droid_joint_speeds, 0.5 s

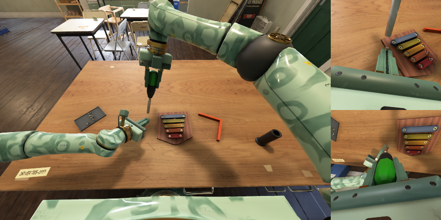R joints 104 0 -87 55 151 -116 85, 520 49 247, -30 20 -93, 14 -96 -25, 34. L joints 64 51 -99 129 2 -58 -84, 450 90 77, 71 -49 -50, -57 -82 0, 3. Torso joints 277. Base. Camera 166 -1 544, 60 -1 -80, -1 -100 0

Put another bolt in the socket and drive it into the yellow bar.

[-0.07, 0.06, -0.01, 0.18, -0.11, 0.13, 0.03, 1.00, 0.00, 0.00, 0.00, 0.00, 0.00, 0.00, 0.00, 1.00, 0.000, 0.000, 0.000, 0.000]
